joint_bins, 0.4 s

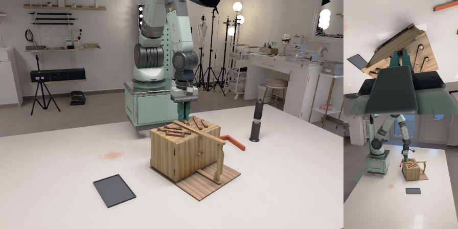R joints -1 23 10 142 -15 16 -154, 293 23 176, 0 0 -100, 2 100 0, 12. Camera 1160 -374 549, -87 35 -35, 37 93 2

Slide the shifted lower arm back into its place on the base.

128 128 128 128 128 128 128 16
